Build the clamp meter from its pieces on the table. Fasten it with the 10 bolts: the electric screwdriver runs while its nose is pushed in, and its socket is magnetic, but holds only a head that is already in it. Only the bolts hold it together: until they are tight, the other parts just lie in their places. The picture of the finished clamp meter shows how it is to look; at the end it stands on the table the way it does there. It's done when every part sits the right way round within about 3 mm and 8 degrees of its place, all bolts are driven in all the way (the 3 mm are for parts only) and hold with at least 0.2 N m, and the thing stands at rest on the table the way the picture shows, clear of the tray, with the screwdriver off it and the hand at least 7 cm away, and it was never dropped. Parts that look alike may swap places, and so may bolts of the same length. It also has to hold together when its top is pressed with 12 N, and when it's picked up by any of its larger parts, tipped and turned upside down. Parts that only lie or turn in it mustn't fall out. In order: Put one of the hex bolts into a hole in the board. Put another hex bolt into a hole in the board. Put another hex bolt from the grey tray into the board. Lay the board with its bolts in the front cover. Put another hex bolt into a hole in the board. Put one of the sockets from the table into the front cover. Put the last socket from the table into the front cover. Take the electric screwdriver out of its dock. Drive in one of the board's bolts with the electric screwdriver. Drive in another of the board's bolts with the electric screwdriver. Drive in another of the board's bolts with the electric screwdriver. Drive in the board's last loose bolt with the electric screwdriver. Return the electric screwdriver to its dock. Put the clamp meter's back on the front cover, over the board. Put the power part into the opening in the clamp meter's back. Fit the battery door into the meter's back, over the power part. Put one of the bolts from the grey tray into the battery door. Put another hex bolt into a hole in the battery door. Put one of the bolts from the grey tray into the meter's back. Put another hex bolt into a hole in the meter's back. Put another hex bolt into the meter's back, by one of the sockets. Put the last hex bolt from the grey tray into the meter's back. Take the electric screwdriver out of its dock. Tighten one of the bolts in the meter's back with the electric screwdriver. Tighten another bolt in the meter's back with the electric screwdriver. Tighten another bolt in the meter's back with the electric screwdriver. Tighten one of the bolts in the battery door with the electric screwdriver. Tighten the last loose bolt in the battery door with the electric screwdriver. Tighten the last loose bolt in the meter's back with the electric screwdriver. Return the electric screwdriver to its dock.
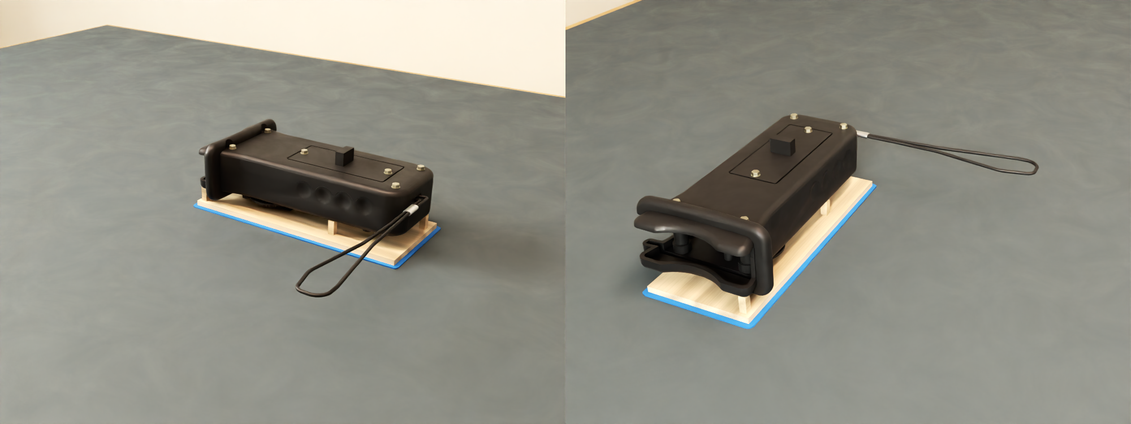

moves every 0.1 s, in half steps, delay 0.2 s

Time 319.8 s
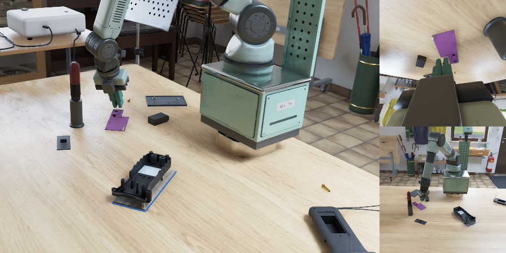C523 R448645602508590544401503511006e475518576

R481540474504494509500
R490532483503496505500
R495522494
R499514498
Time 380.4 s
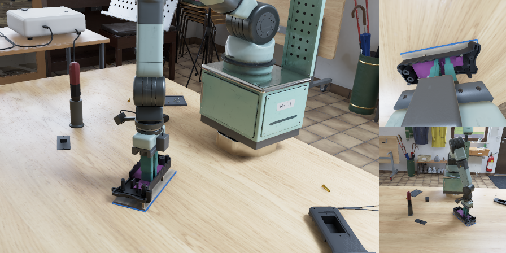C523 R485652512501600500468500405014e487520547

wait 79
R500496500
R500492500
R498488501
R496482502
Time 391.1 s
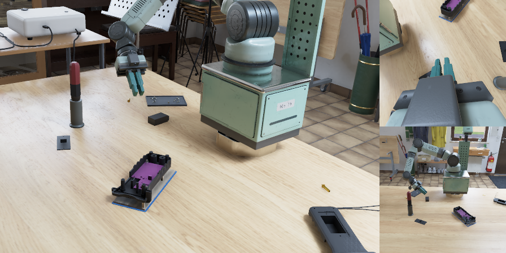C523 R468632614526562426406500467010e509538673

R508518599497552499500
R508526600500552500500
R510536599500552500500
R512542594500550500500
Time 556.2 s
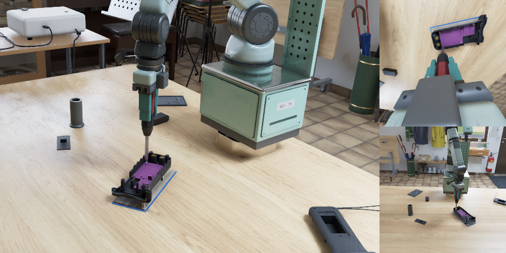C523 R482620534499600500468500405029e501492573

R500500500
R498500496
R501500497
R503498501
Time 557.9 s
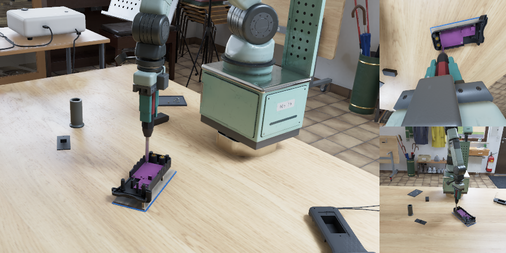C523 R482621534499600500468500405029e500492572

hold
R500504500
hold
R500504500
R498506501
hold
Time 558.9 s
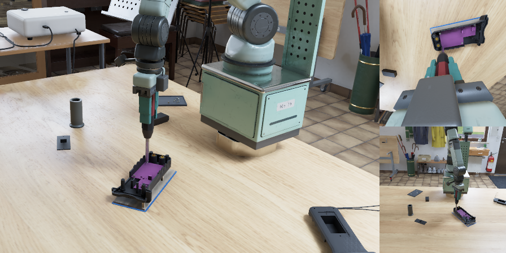C523 R482621534499600500468500405029e500493572

R500506500
hold
hold
hold
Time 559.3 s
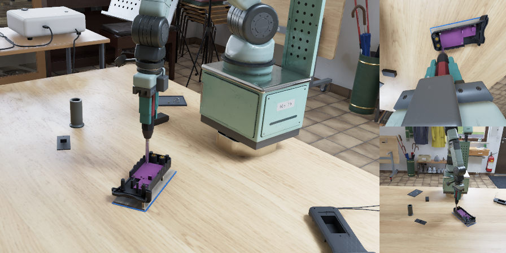C523 R482622534499600500468500405029e500493572

hold
hold
hold
R500506500
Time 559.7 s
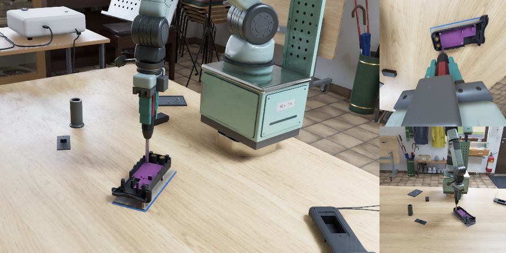C523 R482622534499600500468500405029e500493572

hold
hold
hold
hold
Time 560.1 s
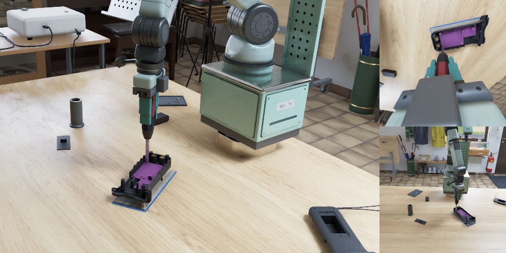C523 R482622534499600500468500405029e500493572

hold
hold
Re491504504
hold
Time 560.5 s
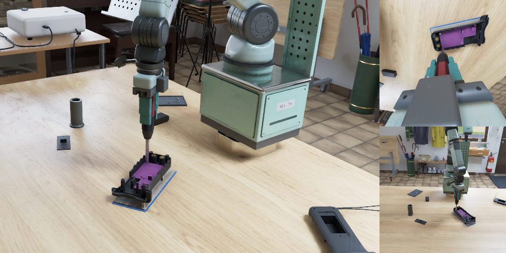C523 R482622534499600501468500405029e500493572

hold
hold
R498504501
R500506500
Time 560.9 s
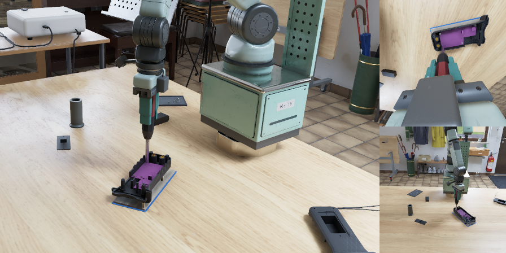C523 R482622534499600500468500405029e499494573

hold
hold
hold
R498506501
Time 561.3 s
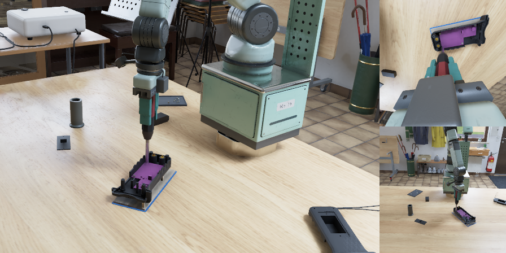C523 R482622534499600500468500405029e499494572

hold
hold
hold
hold
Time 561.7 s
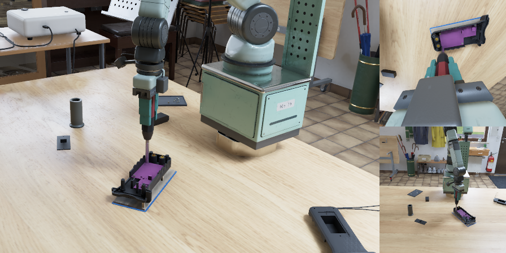C523 R482622534500600500468500405029e498494573

R500506500
hold
hold
hold
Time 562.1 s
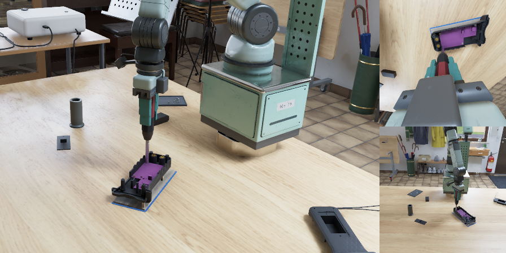C523 R482623534499600500468500405029e498494572

hold
R500506500
hold
hold
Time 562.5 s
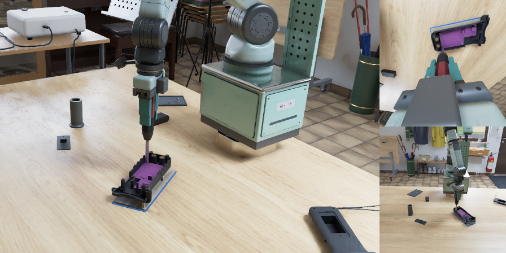C523 R482623534499600500468500405030e498494572

hold
hold
R500506500
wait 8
R500504500
R500496500
R500488500
R500486500
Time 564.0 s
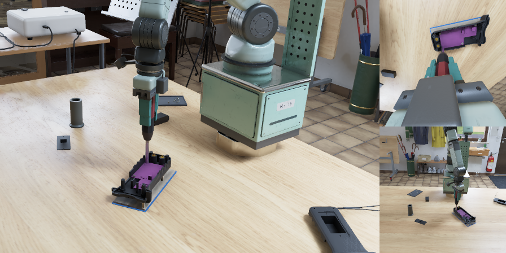C523 R482622534499600501468500405030e498494573

hold
hold
R500496500
hold
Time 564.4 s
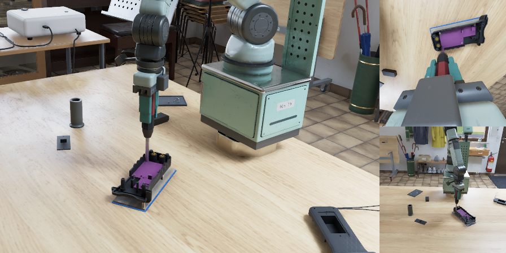C523 R482621534499600500468500405030e499493573

hold
hold
hold
hold
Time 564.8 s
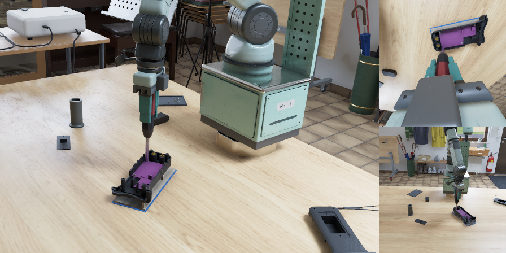C523 R482621534499600500468500405030e499493573

R500498500
R500500500
hold
R500500500
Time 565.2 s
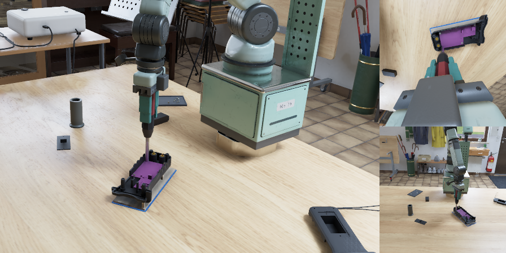C523 R482621534499600500468500405030e499493573

R500500500
R500500500
hold
hold
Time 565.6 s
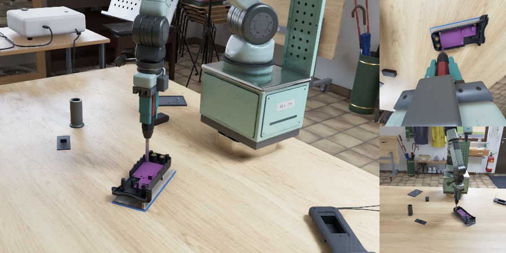C523 R482621534499600500468500405030e499493573

R500498500
hold
hold
hold
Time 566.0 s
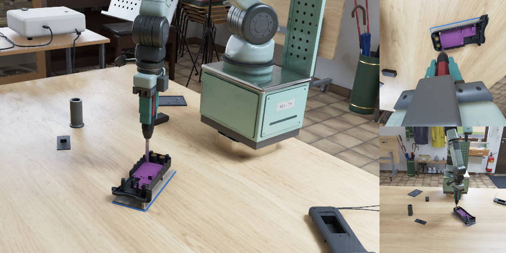C523 R482622534499600500468500405030e499493573

hold
R500496500
R500488500
R500482500
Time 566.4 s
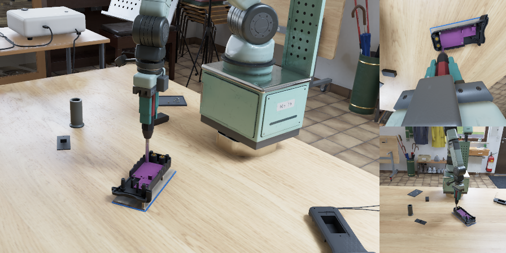C523 R482621534499600500468500405030e499493573

R500484500
hold
hold
hold
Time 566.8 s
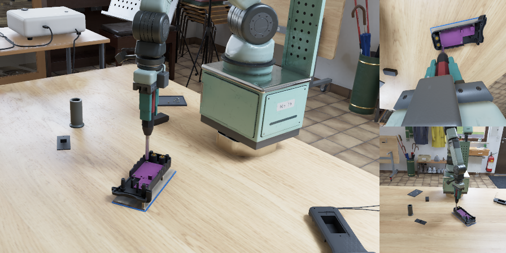C523 R482619534499600500468500405030e500492574

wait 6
R500494500
R501488497
R503484496
R508480498
R518480496
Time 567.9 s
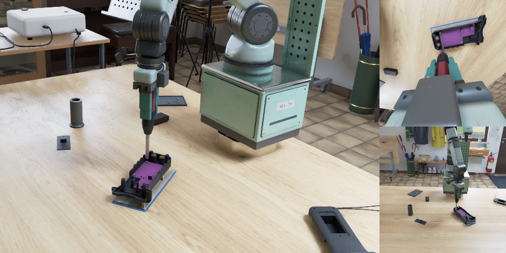C523 R483618534499600500468500405030e501491575

R532484489
R541490484
R545494483
R540496485
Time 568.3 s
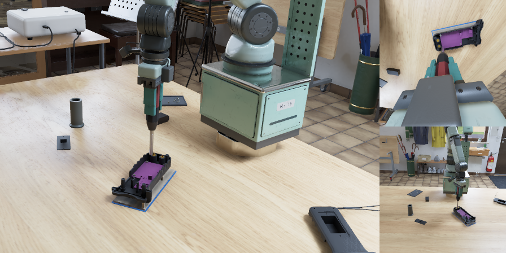C523 R488614532499600500468500405030e506488575

R532498489
R522498494
R510498497
hold
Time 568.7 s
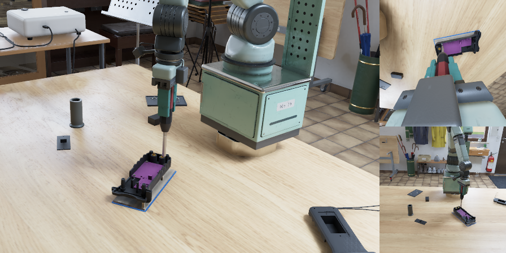C523 R495614529499600500468500405030e509487572

hold
hold
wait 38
R500502500
R496514502
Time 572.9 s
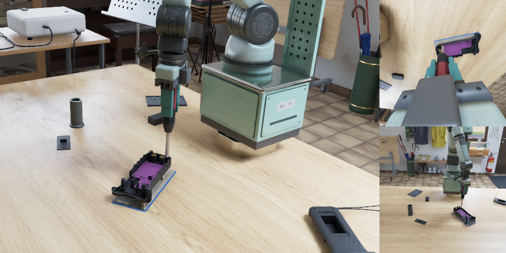C523 R496614529499600500468500405030e509487572

R491528504
R492528506
R497516504
hold
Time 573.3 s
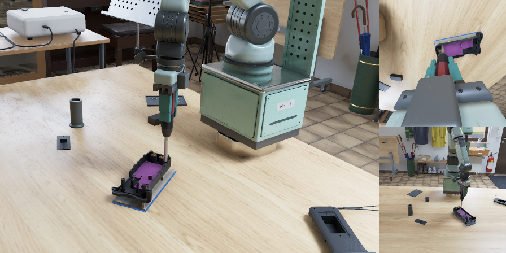C523 R495619530499600500468500405030e506490569

R500498500
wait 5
R499500498
R501500497
R501500497
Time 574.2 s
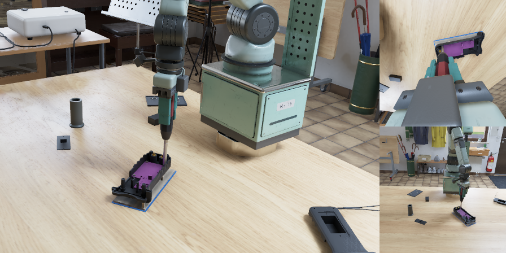C523 R495620530499600500468500405030e506490569

R502500499
hold
R498498501
hold
